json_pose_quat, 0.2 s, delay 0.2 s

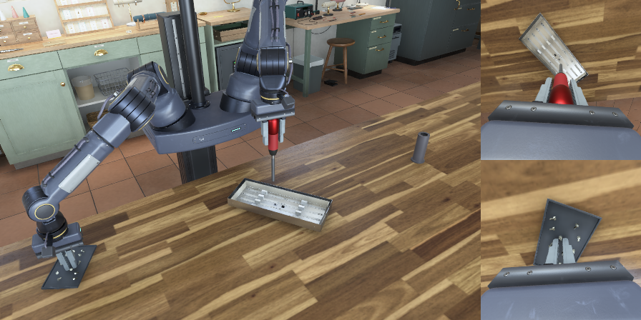R 409 -581 16, -5 0 -100, -7 -100 0, 7. L 482 32 257, 0 0 -100, -19 -98 0, 35. Base. Camera 1233 -435 742, -77 37 -53, 46 89 -6
{"right": {"position": [0.409, -0.581, 0.016], "rotation": [0.001, -0.999, 0.034, 0.027], "gripper": 0.007}, "left": {"position": [0.482, 0.032, 0.257], "rotation": [0.000, 0.995, -0.098, 0.000], "gripper": 0.035}, "base": [0.000, 0.000, 0.000]}

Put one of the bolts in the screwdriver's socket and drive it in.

{"right": {"position": [0.410, -0.580, 0.015], "gripper": 0.000}, "left": {"position": [0.482, 0.032, 0.258], "rotation": [0.001, 0.995, -0.097, 0.000], "gripper": 0.025}}
